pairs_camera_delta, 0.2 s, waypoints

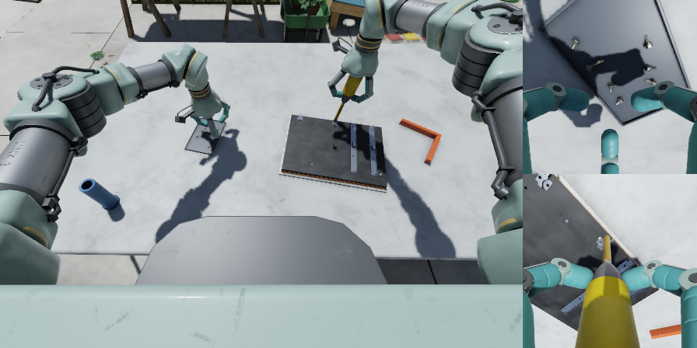R 264 -238 695, 2 53 85, 99 -11 5, 28, tips 0 -25 131, 18 10 132, -18 10 133. L -156 -157 767, 8 46 89, -96 -21 19, 43, tips 0 30 133, 26 -15 133, -26 -15 133. Base. Head 0 59. Camera 1368, 0 -52 -86

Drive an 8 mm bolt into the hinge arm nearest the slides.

R: position x=-3 y=-2 z=-1 rotation rx=-0.3 ry=+0.2 rz=-0.2 grip=-15 thumb thumb_x=+1 thumb_y=+20 thumb_z=-11 index index_x=-26 index_y=-17 index_z=-25 middle middle_x=+24 middle_y=-13 middle_z=-23 | L: position x=+0 y=+0 z=+0 grip=+1 thumb thumb_x=+0 thumb_y=+0 thumb_z=+0 index index_x=+0 index_y=+0 index_z=+0 middle middle_x=+0 middle_y=+0 middle_z=+0 | base forward=+0 left=+0 turn_left=+0.0
